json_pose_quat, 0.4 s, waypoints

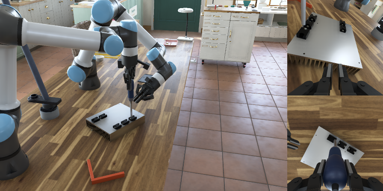R 483 -19 256, 0 -1 -100, 0 -100 1, 34. L 477 145 89, -56 -69 -46, -83 46 31, 10. Camera 802 -1122 781, -20 87 -46, 97 22 0
{"right": {"position": [0.483, -0.019, 0.256], "rotation": [0.004, 1.000, 0.001, 0.000], "gripper": 0.034}, "left": {"position": [0.477, 0.145, 0.089], "rotation": [0.500, 0.500, -0.694, 0.134], "gripper": 0.010}}

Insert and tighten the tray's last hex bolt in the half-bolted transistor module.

{"right": {"position": [0.482, -0.019, 0.257], "gripper": 0.024}, "left": {"position": [0.444, 0.284, 0.088], "rotation": [0.378, 0.678, -0.630, 0.023]}}
